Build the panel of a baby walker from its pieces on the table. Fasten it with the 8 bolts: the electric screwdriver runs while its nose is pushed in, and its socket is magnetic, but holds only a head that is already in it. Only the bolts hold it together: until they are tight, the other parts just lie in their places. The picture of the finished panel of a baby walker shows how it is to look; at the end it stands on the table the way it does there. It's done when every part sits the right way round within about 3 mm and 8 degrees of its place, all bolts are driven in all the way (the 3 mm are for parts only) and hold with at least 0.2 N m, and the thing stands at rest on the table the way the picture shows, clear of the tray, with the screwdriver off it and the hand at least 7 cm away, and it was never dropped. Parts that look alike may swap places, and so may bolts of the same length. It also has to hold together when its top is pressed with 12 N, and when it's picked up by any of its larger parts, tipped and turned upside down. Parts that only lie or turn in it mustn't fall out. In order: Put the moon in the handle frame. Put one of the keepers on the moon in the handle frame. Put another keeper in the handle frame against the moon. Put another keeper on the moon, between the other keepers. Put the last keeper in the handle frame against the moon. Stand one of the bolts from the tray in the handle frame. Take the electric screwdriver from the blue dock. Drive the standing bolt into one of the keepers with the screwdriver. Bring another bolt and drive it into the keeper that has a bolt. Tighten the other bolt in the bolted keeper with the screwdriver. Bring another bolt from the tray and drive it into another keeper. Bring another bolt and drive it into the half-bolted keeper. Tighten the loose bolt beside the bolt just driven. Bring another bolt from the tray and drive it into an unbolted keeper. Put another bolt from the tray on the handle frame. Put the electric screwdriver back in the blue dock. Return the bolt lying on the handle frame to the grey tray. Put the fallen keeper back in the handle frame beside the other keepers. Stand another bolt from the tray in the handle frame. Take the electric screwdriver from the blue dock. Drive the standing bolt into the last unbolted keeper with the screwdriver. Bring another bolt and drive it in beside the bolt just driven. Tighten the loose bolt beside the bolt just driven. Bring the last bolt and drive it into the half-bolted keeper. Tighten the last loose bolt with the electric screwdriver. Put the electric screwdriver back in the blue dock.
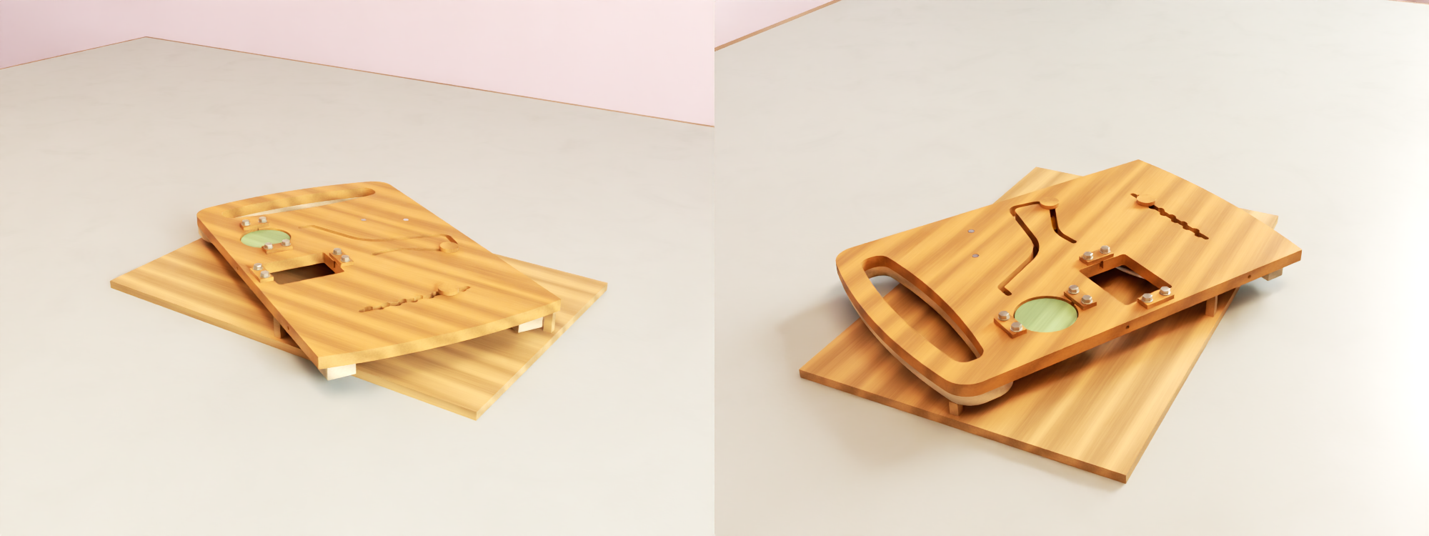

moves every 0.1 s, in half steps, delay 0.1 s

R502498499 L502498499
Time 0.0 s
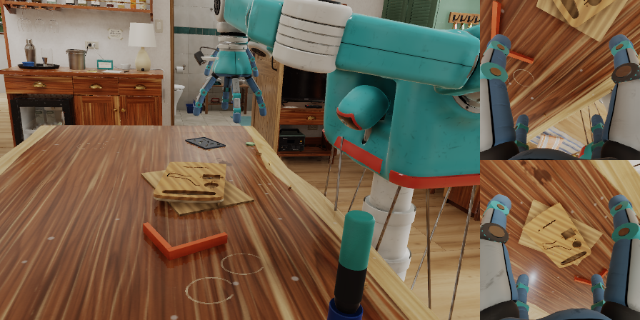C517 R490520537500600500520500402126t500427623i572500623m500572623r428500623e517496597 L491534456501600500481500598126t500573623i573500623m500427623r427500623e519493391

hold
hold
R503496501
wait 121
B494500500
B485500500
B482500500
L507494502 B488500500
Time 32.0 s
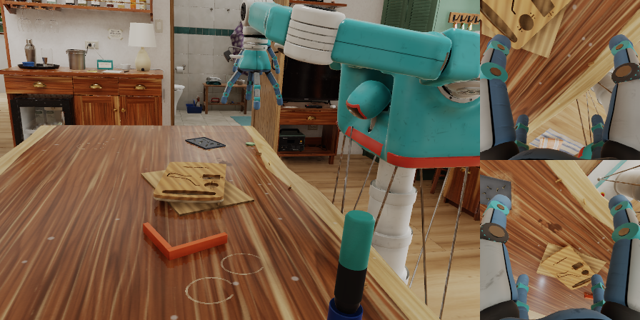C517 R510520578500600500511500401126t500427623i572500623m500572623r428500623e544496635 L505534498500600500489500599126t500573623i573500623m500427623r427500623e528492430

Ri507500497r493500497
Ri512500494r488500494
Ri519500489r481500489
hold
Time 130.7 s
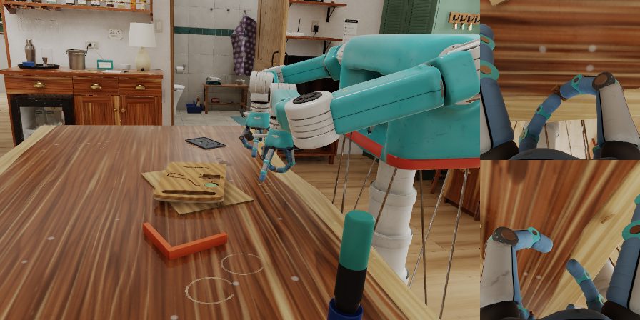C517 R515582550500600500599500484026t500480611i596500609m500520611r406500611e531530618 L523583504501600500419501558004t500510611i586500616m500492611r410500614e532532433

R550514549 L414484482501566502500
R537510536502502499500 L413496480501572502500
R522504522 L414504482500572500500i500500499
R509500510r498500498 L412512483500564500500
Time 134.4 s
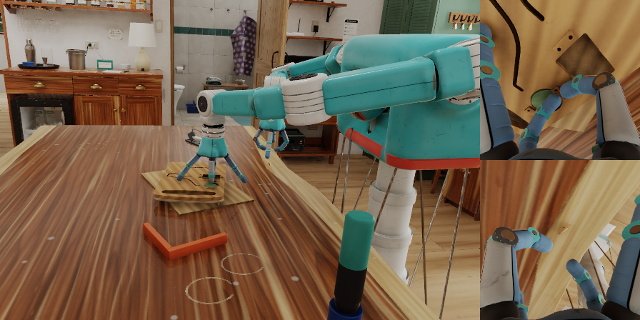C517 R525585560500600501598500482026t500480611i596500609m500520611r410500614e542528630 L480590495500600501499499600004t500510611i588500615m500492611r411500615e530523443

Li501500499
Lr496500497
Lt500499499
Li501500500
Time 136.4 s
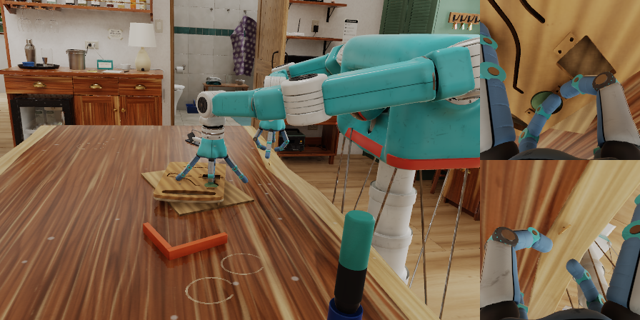C517 R525585560500600501598500482026t500480611i596500609m500520611r410500614e542528630 L480590495500600501499499600005t500510611i590500614m500492611r408500612e530523444

L501498504i501500499m500501499
L501496504t500499500i501500500m500501500
Lt500502500m500499500
Lt500504500m500498500
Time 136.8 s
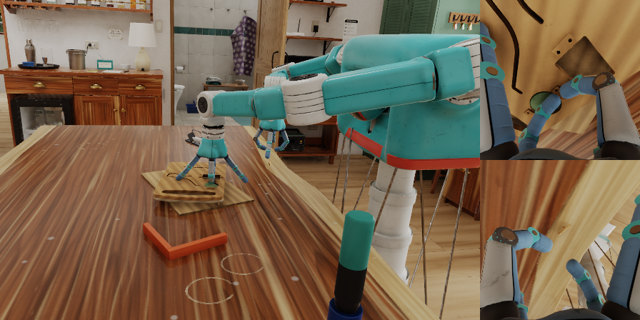C517 R525585560500600501598500482026t500480611i596500609m500520611r410500614e542528630 L480590495500600501499499600005t500510611i590500614m500491612r408500612e530523444

Lt500505500i501500499m500496499
Lt500502500i503500498m500497500
hold
Li498500501
L500494500t500502500i501500500m500496500r498500498
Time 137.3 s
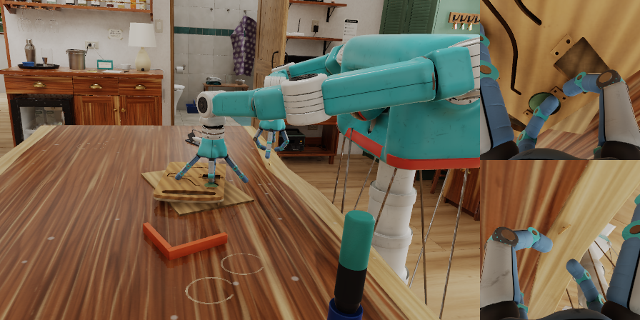C517 R525585560500600501598500482026t500480611i596500609m500520611r410500614e542528630 L480590496500600501499499600012t500514611i593500612m500488611r408500612e530523445

L500490500i502500498r497500497
L502484499t500504500i504500497m500495500r497500497
L501480497i504500497m500497500
L501480497t500504500m500496500
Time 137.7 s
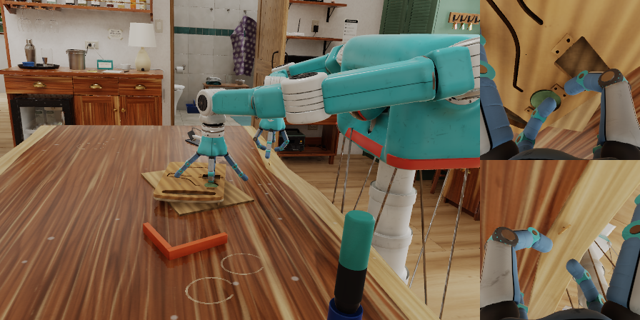C517 R525585560500600501598500482026t500480611i596500609m500520611r410500614e542528630 L480588496500600501499499600019t500517611i595500610m500484611r408500612e530523444

L502480499r495500495
L502482499
hold
Lr497500497
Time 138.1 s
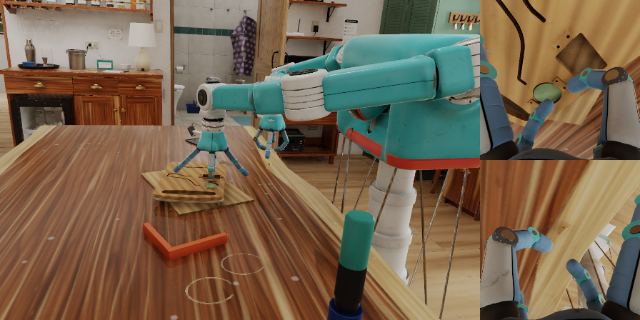C517 R525585560500600501598500482026t500480611i596500609m500520611r410500614e542528630 L480585495500600501499499600026t500520611i596500609m500480611r407500611e529521443

Lr497500497
hold
hold
hold
L500496500
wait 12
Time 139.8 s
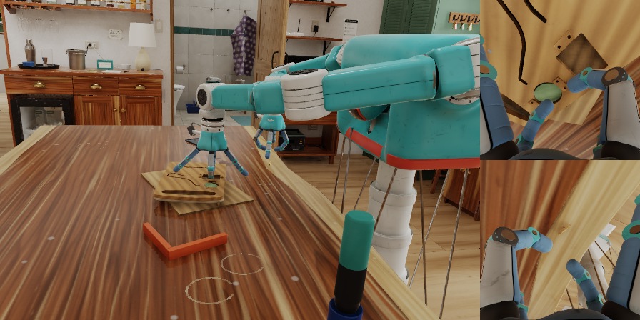C517 R525585560500600501598500482026t500480611i596500609m500520611r410500614e542528630 L480585495500600501499499600026t500520611i596500609m500480611r408500612e529521443

hold
hold
hold
hold
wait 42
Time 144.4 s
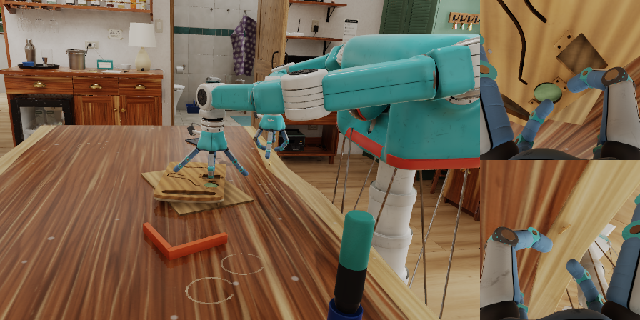C517 R525585560500600501598500482026t500480611i596500609m500520611r410500614e542528630 L480585495500600501499499600026t500520611i596500609m500480611r408500612e529521443

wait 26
R503500501
R501508504500502500500
R500518506
R496528508500504500500
R495534510
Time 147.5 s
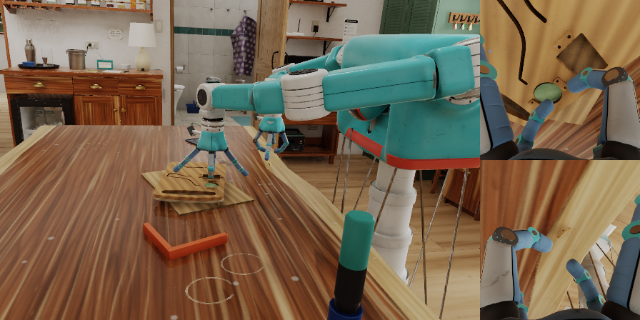C517 R525588561500600501598500481026t500480611i596500609m500520611r410500614e544530631 L480585495500600501499499600026t500520611i596500609m500480611r408500612e529521443

R496528508500504500500
R498520507
R499516503
R501512502
